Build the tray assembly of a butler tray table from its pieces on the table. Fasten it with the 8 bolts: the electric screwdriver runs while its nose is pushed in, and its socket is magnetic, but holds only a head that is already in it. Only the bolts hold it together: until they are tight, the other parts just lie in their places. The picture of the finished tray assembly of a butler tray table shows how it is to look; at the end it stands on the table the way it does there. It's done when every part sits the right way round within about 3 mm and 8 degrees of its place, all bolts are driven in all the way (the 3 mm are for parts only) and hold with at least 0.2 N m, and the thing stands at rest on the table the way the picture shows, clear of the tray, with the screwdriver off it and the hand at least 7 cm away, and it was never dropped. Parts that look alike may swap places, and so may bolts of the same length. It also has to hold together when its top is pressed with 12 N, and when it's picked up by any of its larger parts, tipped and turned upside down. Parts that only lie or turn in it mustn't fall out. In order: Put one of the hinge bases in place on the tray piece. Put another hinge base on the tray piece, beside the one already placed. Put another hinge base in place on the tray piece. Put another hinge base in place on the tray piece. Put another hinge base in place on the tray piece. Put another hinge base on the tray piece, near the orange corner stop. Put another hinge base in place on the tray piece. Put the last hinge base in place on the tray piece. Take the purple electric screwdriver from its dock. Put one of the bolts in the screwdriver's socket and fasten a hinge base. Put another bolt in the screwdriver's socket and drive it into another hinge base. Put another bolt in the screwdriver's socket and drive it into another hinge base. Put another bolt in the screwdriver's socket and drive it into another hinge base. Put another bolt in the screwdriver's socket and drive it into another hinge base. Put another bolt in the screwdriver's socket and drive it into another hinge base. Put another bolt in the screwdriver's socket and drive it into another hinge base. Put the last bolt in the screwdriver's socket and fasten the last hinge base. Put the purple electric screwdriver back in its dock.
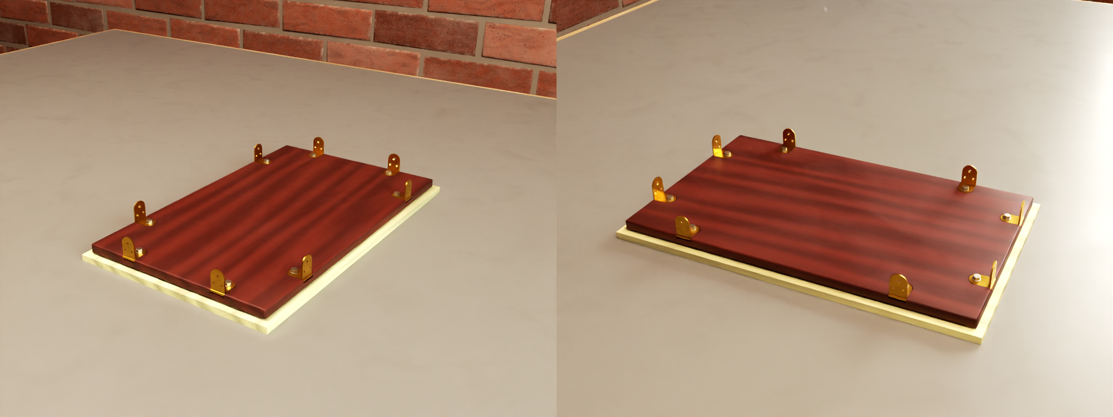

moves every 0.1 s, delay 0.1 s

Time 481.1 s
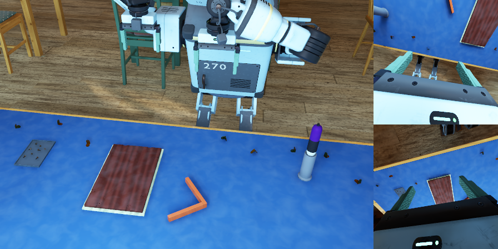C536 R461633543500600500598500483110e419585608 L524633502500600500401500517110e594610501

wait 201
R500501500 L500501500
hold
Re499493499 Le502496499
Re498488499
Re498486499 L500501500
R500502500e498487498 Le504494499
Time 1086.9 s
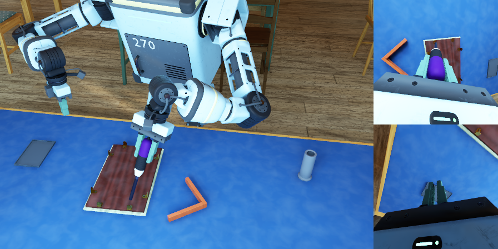C536 R389684519501600500557499418008e345637582 L468675445470593478412483544032e551655480

L536486506502500498500
L546487509503500497500
L552488510504500496500e542485508
L553488510504500496500e549474508
L553488510503499496500
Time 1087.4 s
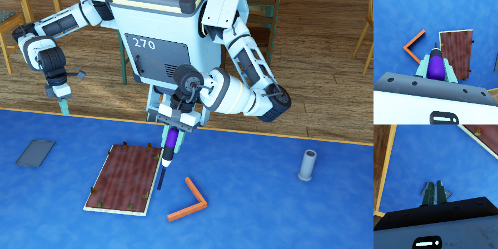C536 R389684519501600500557499418008e345637582 L490668449476595482411485543032e567651483

L554489510503499495500e546472517
L554489510504500495500
L554489510504500496500
L554490510503500496500
L554488510503499496500
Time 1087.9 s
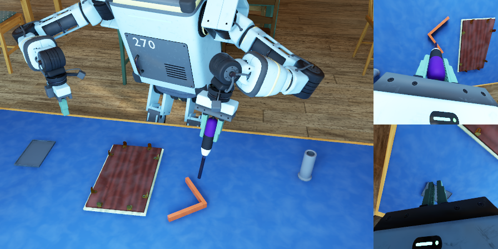C536 R389684519501600500557499418008e345637582 L519663455483598488410490542032e592635492

L552489510503499495500
L546489510503500496500
L543489510503500496500e519426535
L546489510503499496500
L551489510503499496500
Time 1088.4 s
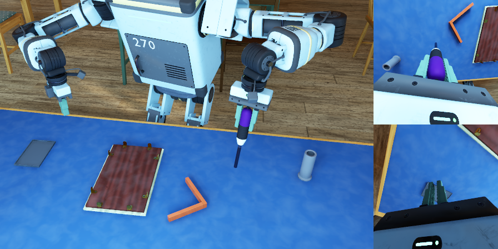C536 R389684519501600500557500418008e345637582 L545658460491599494409494541032e609601510

L554488510503499496500
L555489509503499495500
L553489509503500495500
L552489510503500496500
L552491510502500497500
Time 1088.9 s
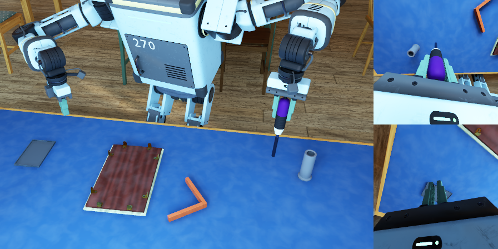C536 R389684519501600500557499418008e345637582 L574652465498600499408499540032e611578530

L553494511501500498500
L549496511501499498500
L543498511
L533499509
L522499506
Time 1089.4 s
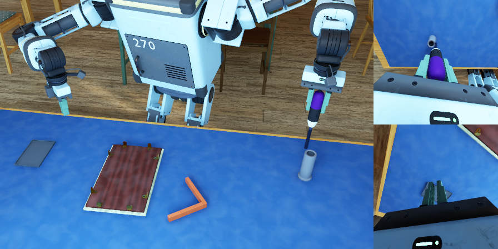C536 R389684519501600500557499418008e345637582 L600650471501600501408500539032e610573543

L511499502
hold
L500499500
hold
hold
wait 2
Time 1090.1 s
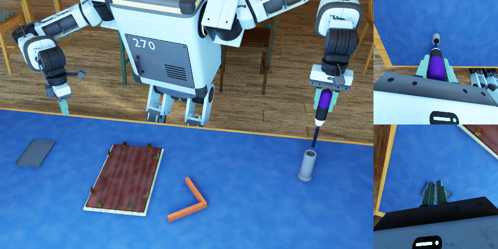C536 R389684519501600500557499418008e345637582 L604650472501600501408501539032e610573545

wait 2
L500500500
L499503500
L499509500
L499516500
L500524499
L500531498
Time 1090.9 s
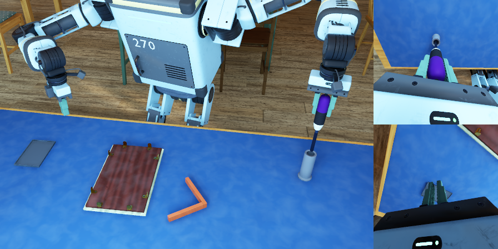C536 R389684519501600500557499418008e345637582 L603656472501600501408501539032e611574544

L500535499
L500537500
L500534501
L500527502
L500519502
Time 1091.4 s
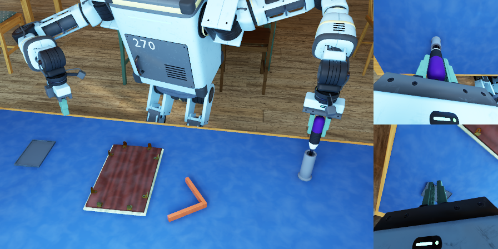C536 R389684519501600500557499418008e345637582 L604675472501600501408500539032e613580537

L500511501
L500504500
hold
L499499500
hold
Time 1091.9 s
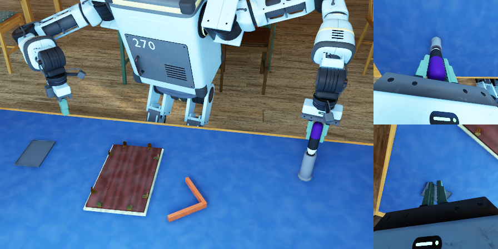C536 R389684519501600500557499418008e345637582 L604679472501600501408501539032e613582535

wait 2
L500500500
L500502500
L500504500
L500504500
L500504500
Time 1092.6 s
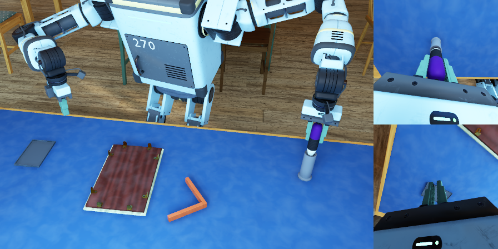C536 R389684519501600500557499418008e345637582 L603680472501600501408501539032e613582535

L500504500
L500504500
L500504500
L500499500500500500500
hold
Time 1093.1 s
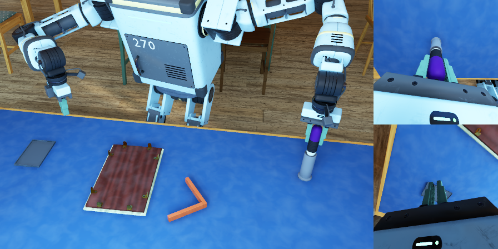C536 R389684519501600500557499418008e345637582 L604682472501600501408501539032e613583534

hold
hold
hold
hold
L500500500500500500520
hold
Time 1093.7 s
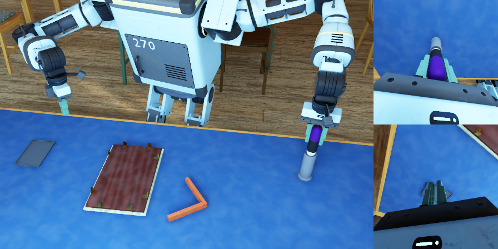C536 R389684519501600500557499418008e345637582 L604682472501600502408500539033e613583534

hold
hold
L500498500
L500494500
L500487501
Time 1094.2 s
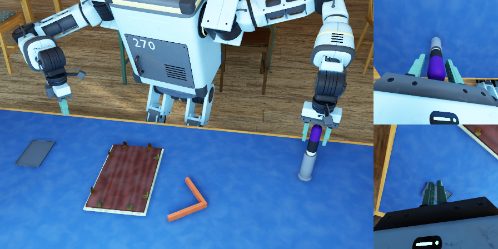C536 R389684519501600500557499418008e345637582 L604681472501600502408500539052e613583534

L499479501
L500473500
L501469499
L501468499
L500470500
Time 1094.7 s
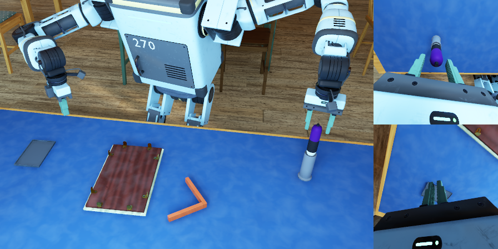C536 R389684519501600500557499418008e345637582 L604668472501600501408500539052e612578539

L500475500
L501482500
L501489499
hold
hold
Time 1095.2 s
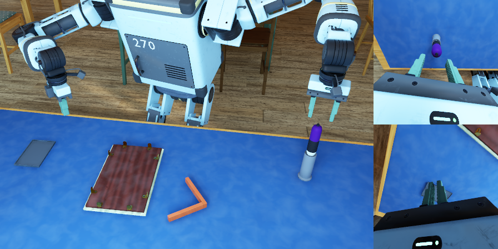C536 R389684519501600500557499418008e345637582 L604658472501600502408500539052e611575543

hold
hold
hold
hold
hold
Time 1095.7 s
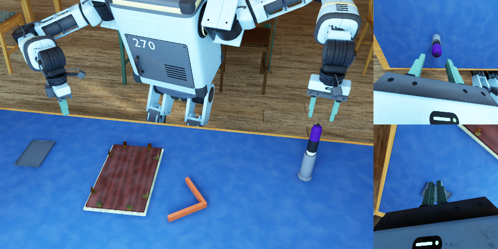C536 R389684519501600500557499418008e345637582 L604658472501600502408500539052e611575542

hold
hold
hold
hold
hold
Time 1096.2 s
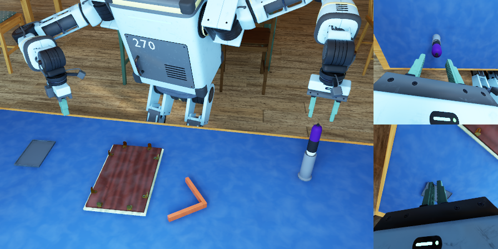C536 R389684519501600500557499418008e345637582 L604658472501600502408500539052e611575542

done
